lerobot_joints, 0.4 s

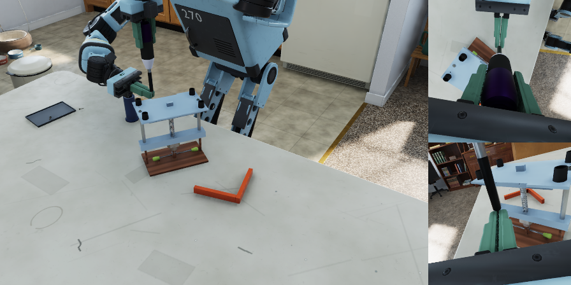R joints 79 19 -70 83 131 -44 102, 478 112 169, -17 97 -15, 98 17 0, 2. L joints 133 31 -86 99 107 -99 -19, 477 122 339, 0 -2 -100, -100 -2 1, 37. Torso joints 420. Base. Camera 1160 980 762, -61 -54 -58, -66 75 -1
{"right_j1.pos": 78.9, "right_j2.pos": 19.4, "right_j3.pos": -69.9, "right_j4.pos": 83.3, "right_j5.pos": 130.9, "right_j6.pos": -43.9, "right_j7.pos": 101.8, "right_grip.pos": 1, "left_j1.pos": 132.6, "left_j2.pos": 31.1, "left_j3.pos": -86.2, "left_j4.pos": 99.0, "left_j5.pos": 107.2, "left_j6.pos": -99.2, "left_j7.pos": -19.1, "left_grip.pos": 33, "t1.pos": 420.1, "forward.pos": 0.0, "left.pos": 0.0, "turn_left.pos": 0.0}

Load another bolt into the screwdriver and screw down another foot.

{"right_j1.pos": 78.6, "right_j2.pos": 19.3, "right_j3.pos": -69.7, "right_j4.pos": 83.2, "right_j5.pos": 130.9, "right_j6.pos": -44.0, "right_j7.pos": 101.1, "right_grip.pos": 12, "left_j1.pos": 132.6, "left_j2.pos": 31.2, "left_j3.pos": -86.2, "left_j4.pos": 99.1, "left_j5.pos": 107.1, "left_j6.pos": -99.1, "left_j7.pos": -19.1, "left_grip.pos": 1, "t1.pos": 420.2, "forward.pos": 0.0, "left.pos": -0.1, "turn_left.pos": 0.0}
